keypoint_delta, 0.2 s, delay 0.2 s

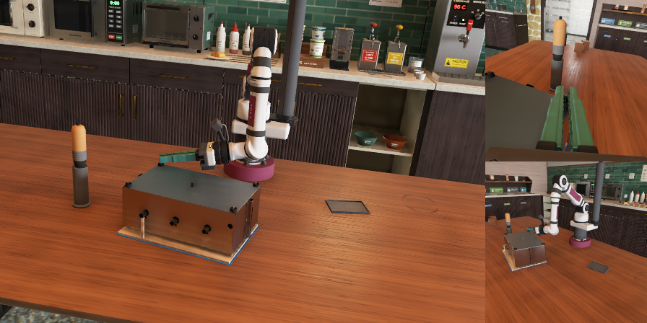R -176 456 1208, -98 18 -1, -1 -2 100, 6. Camera 1355, 3 35 94, 100 -8 0

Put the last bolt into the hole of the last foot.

R500502500500499506500499494
